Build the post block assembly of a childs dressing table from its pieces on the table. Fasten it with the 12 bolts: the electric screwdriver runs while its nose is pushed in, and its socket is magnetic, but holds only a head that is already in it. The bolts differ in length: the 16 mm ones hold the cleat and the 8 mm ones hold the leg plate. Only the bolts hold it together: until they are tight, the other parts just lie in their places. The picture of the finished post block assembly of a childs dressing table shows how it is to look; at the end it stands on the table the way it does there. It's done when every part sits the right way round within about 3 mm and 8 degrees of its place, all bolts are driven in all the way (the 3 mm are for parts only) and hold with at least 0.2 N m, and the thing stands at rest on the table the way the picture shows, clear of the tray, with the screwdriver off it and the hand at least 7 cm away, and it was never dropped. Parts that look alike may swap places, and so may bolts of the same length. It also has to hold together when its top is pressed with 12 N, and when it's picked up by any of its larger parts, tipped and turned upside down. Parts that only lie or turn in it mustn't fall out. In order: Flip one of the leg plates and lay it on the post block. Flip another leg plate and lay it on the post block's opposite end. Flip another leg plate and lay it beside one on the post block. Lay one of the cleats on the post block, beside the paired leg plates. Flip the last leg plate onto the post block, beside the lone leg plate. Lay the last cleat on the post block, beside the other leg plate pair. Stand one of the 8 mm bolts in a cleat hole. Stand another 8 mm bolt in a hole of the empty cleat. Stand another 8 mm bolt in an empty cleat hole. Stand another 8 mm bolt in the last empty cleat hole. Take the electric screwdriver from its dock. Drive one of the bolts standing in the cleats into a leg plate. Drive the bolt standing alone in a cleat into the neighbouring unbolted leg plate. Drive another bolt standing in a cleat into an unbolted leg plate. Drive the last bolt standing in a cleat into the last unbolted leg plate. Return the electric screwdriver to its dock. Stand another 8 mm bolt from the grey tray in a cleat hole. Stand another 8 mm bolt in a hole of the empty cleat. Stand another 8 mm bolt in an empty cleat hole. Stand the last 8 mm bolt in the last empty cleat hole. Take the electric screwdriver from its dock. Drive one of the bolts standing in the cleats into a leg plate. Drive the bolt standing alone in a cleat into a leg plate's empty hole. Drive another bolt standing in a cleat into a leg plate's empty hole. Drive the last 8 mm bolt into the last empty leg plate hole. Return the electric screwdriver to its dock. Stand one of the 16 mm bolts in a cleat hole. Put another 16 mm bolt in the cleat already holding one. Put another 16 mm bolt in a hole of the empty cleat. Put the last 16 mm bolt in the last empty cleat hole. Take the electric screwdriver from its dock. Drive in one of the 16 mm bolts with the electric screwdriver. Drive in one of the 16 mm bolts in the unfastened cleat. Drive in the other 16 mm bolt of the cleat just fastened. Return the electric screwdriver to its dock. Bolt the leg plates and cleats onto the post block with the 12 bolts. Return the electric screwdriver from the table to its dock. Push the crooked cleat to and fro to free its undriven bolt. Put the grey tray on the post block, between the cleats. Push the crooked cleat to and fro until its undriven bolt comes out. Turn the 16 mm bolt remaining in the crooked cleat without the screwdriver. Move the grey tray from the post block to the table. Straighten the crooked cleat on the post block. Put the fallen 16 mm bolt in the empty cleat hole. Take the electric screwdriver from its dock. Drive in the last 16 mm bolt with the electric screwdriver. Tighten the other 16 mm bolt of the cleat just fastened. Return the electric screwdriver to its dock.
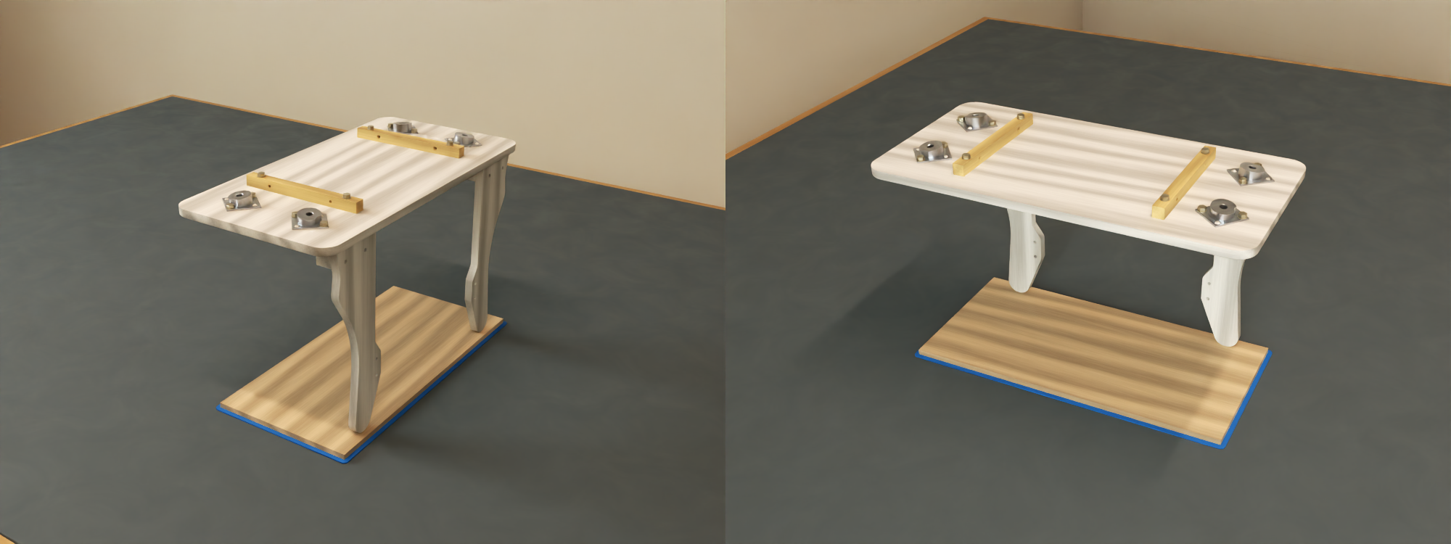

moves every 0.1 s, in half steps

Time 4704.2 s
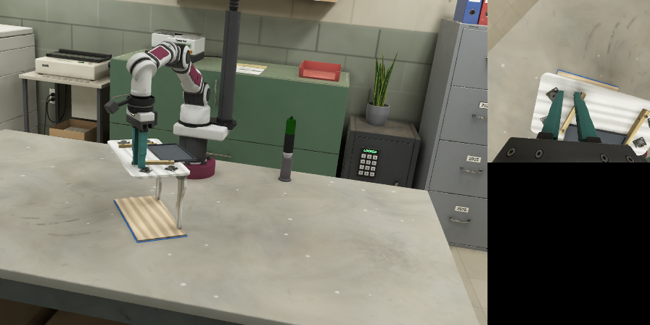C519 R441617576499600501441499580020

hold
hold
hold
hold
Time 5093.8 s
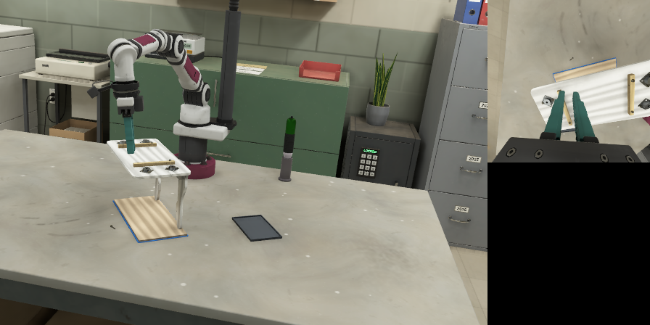C519 R434610583512599499493502600015

R452502503499534488500
R454502502499534488500
R454504502499534488500
R452506503500534490500
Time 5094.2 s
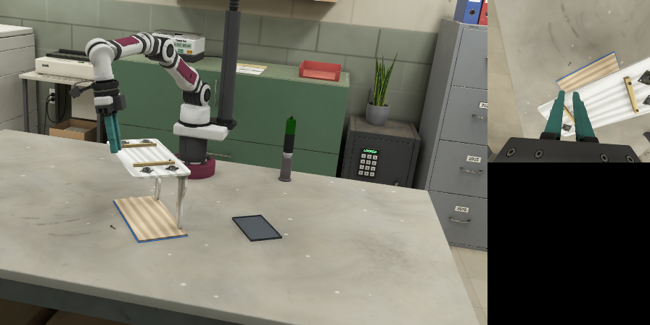C519 R424611583520598494518502598015

R454506502500534490500
R456510501500534490500
R461522501500528490500
R466542501500520493500
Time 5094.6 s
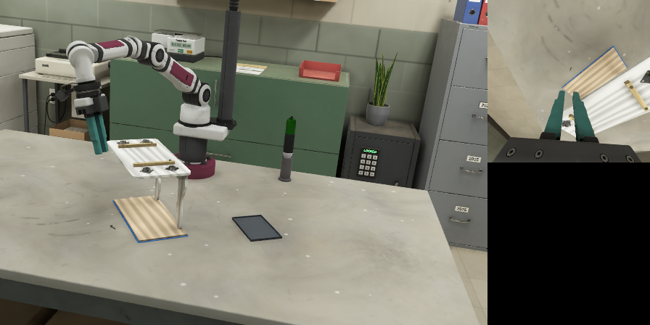C519 R415614584525596490540499592015

R473562500500510497500
R483580500500504500500
R490586500
R493584500
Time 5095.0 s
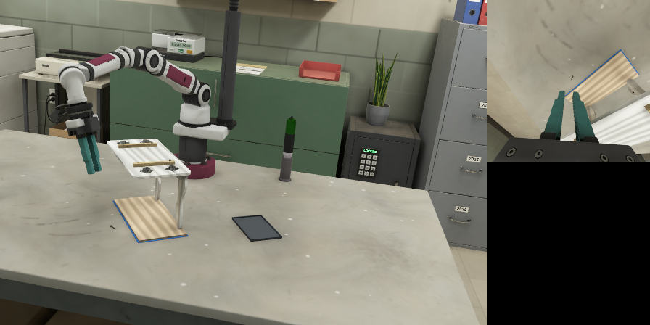C519 R411629584527596489545498590015

R496582501
R497580502
R500578503
R500578500
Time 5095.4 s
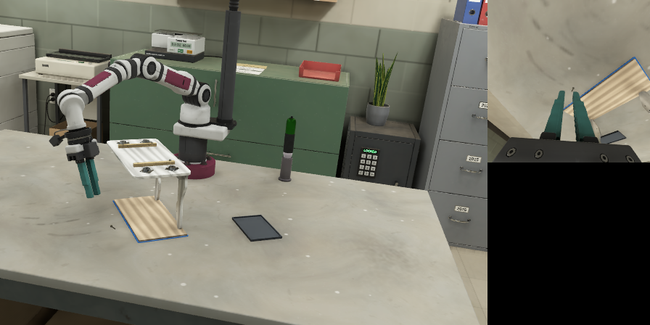C519 R410646584527596489544498590015

R507568500501500504500
R516552498502500506500
R525536497503500508500
R530522497504500509500
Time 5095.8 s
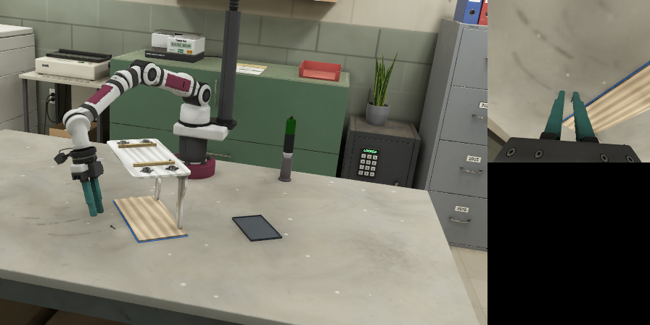C519 R413658584523597490544498590015

R526512498504500509500
R518506497502500506500
R509504498
hold
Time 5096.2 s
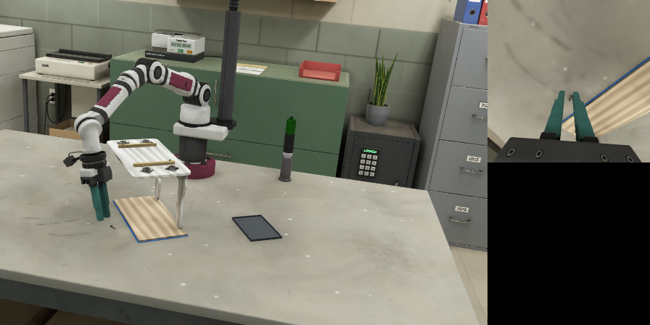C519 R417660583519598492544499590015

hold
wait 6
R503500500
R504500499
R507500500
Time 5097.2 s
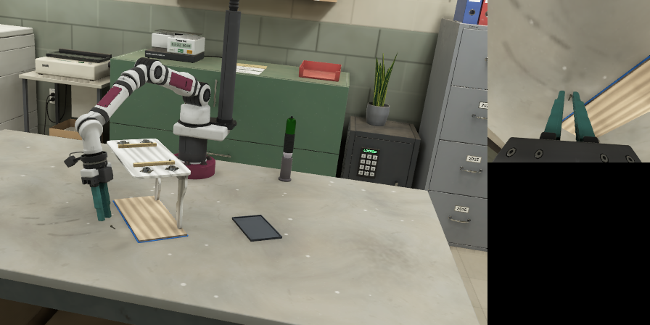C519 R418660584519598492544499590015

R509500498
R510500497
R512500499
R512502499
